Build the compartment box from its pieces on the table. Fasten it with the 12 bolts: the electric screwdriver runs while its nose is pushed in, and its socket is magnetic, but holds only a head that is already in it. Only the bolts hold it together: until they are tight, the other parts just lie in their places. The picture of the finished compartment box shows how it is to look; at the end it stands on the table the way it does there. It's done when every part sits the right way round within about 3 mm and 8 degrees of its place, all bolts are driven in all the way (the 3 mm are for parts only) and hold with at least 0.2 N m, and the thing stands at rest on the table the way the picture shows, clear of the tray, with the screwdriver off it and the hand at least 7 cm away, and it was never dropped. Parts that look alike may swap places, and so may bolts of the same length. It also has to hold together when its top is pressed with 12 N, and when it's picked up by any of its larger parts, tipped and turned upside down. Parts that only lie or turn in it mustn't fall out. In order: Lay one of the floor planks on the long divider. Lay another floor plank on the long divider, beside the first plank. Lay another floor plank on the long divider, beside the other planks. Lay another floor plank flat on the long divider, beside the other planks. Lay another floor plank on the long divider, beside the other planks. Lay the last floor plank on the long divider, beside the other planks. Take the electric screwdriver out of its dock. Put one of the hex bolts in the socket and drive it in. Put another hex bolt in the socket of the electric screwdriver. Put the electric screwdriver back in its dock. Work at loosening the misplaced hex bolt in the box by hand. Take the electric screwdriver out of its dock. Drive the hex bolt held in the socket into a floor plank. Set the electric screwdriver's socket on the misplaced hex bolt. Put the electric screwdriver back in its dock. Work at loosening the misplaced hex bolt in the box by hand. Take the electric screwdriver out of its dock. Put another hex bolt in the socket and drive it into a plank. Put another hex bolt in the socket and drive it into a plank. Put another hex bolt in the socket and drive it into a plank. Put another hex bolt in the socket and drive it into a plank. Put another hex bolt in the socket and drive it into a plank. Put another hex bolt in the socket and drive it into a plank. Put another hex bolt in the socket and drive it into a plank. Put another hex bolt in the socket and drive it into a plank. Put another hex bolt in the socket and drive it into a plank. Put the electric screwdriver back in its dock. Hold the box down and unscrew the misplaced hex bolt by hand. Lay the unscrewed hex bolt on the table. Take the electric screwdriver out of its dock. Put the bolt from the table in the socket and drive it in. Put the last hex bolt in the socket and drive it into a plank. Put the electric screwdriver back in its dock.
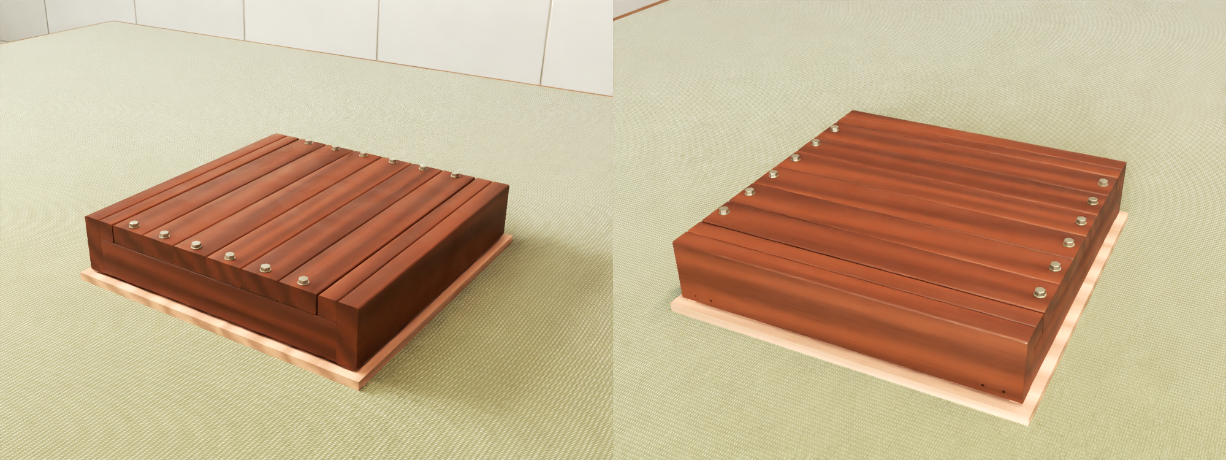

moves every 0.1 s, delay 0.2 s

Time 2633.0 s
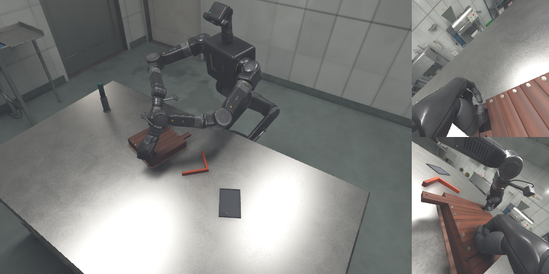C544 R433759532500593464495464407000t534568599i521543563m505540564r490538559l478537555e418716648 L426757479500600500564500577000t517464607i520445608m507455562r490457556l478458551e518724516

Lt500501500i499497500m500501505r500500503l500502504
Lt500499500m500502507r500501504l500501503
Li499500500m500502508r500502507l501502505
Li499500500m499500506l500500503
Lm499500504r500499503l500500503
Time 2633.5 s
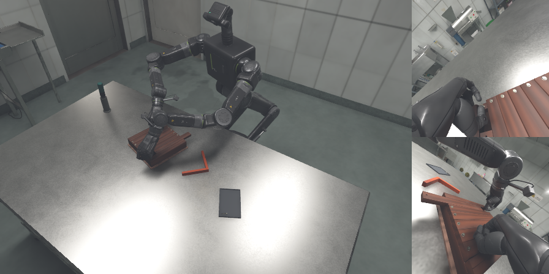C544 R433759532500593464496464407000t534568598i521543563m505540564r490538559l478537555e418716648 L426757479500600500564500577003t517466607i519441608m507457568r490458560l478460554e518724516

Lr500500502l500500502
hold
hold
Lm500499501l501500501
Lr500500501
hold
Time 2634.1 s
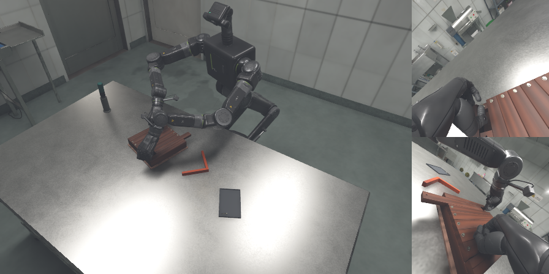C544 R433759532500593464496464407000t534568598i521543563m505540564r490538559l478537555e418716648 L427757479500600500564500577002t517466607i518441608m506457574r490459565l478460559e518724516

Rt498487510 Ll500501501
L500499500
L500497500
L501495501t500504500i499496500
L501491502500502500500t500508501i499493500
L501488504500505500500
L502484506500509500500t500503500
L502483508500511500500t500501499
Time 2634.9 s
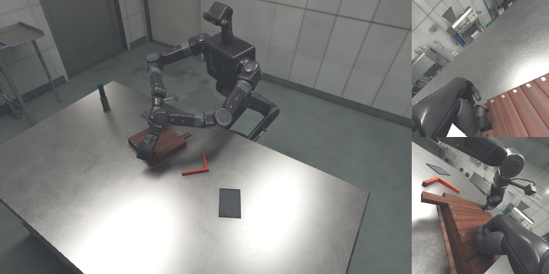C544 R433759532500593464495464407000t534568598i521543563m505540564r490538559l478537555e418716648 L427755480500600500565500576008t517469607i518437608m506456574r490459566l479461560e518723515

L502484507500510500500t500500499
L501489506501507500500
L501494503501504500500
hold
hold
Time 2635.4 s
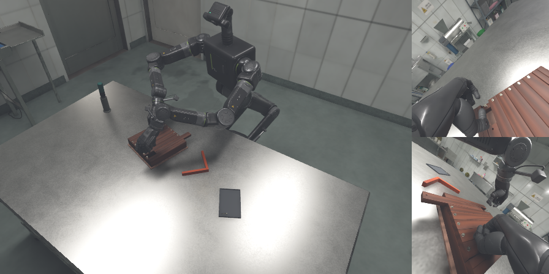C544 R433759532500593464496464407000t534568599i521543563m505540564r490538559l478537555e418716648 L427748483500600500576500566013t517473607i517434608m506456574r490459566l479461560e520722513

hold
hold
hold
hold
hold
hold
hold
hold
hold
Rt499487509
hold
hold
Rt499487510
hold
hold
hold
Rt499488510
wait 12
Rt498489509
hold
hold
hold
hold
hold
hold
hold
Rt499489509
hold
hold
hold
hold
hold
hold
hold
Rt499490509
hold
hold
hold
Rt498489509
hold
hold
hold
hold
hold
hold
hold
hold
L500500500500502500500t500495500i500505500
L499500499500507500500e504497497
L499501498500512500500i501505500
L499501497500516500500t500498500i501505500
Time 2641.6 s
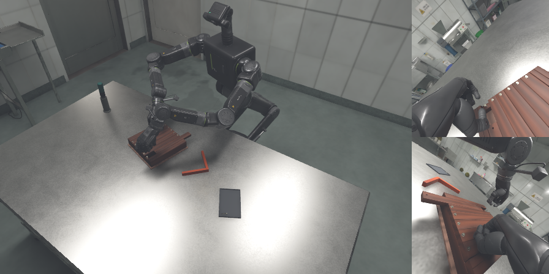C544 R433759532500593464496464407000t534568598i521543563m505540564r490538559l478537555e418716648 L427747483500600500577500564012t517472607i517435608m506456574r490459566l479461560e520722513

L499501497500518501500
L500501497500518501500t500498500
L500501498500518500500t500497500
L500501498500518500500t500501499i500501499
L499501498500519501500t500499498i500504498m500500498r500500498l500499498
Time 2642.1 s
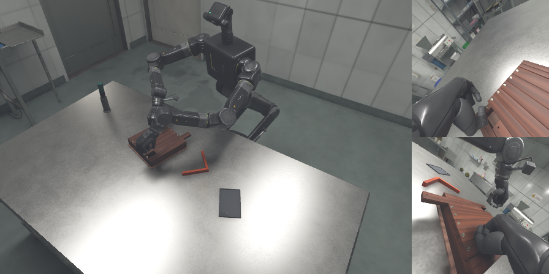C544 R433759532500593464496464407000t534568598i521543563m505540564r490538559l478537555e418716648 L426748482500600500592500540003t517467607i519442608m506456574r490459566l479461560e522720511

L500502498500518501500t501496497i501506497m500500497r500500497l501500497
L500502498500518500500t501495498m500500497r500500497l501499497
L500501498500518500500t500500502i499497502m500500502r500500502l500500501
L499501498500519500500i499495502m500500502r500500502
L499501498500518500500m500500502r500500502
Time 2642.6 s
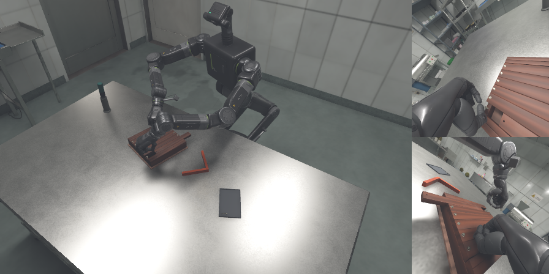C544 R433759532500593464496464407000t534568598i521543563m505540564r490538559l478537555e418716648 L426749481500600500600500509000t518463604i519447606m506456571r490460564l479461557e520718512

L500501497500515500500m500500501
L500500498500511500500
L500500499500507500500
hold
hold
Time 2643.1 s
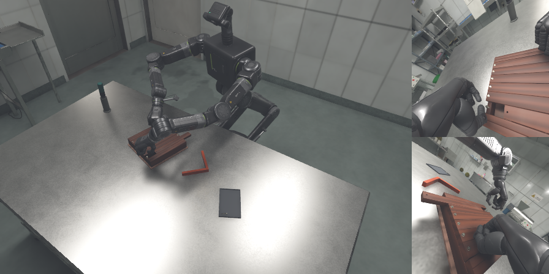C544 R433759532500593464496464407000t534568598i521543563m505540564r490538559l478537555e418716648 L426750480500600500598500480000t518464607i519442608m506456574r490460566l478461559e514712514

hold
hold
hold
L500504499
L500509498499500500500
L500512499
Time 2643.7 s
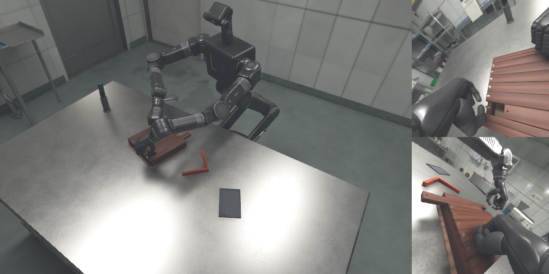C544 R433759532500593464496464407000t534568598i521543563m505540564r490538559l478537555e418716648 L426750480500600500598500478000t518465607i519442608m506456574r490460566l478461559e513712514

L499511499
L499508499
L500505500
L500503500
hold
